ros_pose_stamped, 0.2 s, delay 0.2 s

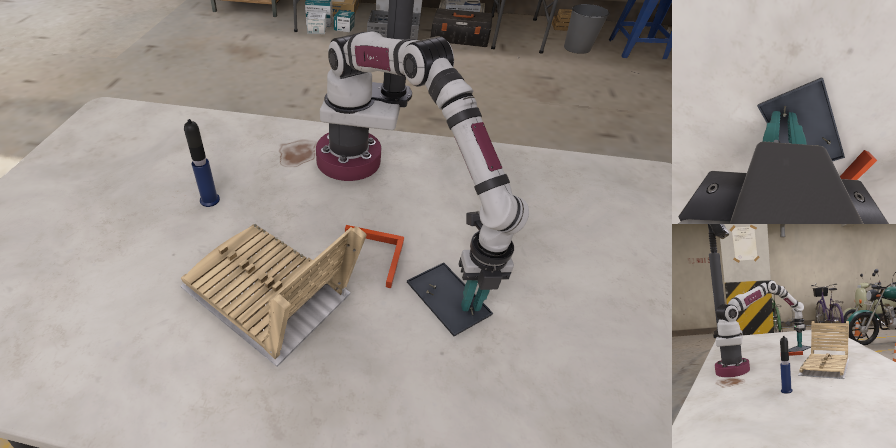R 413 324 15, 0 -1 -100, 24 -97 1, 11. Camera 993 191 765, -69 -16 -70, -22 98 -1
pose: {position: {x: 0.4132, y: 0.3243, z: 0.0151}, orientation: {x: 0.992, y: 0.122, z: -0.003, w: 0.005}}
gripper: {position: 0.0112}

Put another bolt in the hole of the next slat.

pose: {position: {x: 0.4132, y: 0.3243, z: 0.0141}, orientation: {x: 0.992, y: 0.123, z: -0.003, w: 0.004}}
gripper: {position: 0.0082}
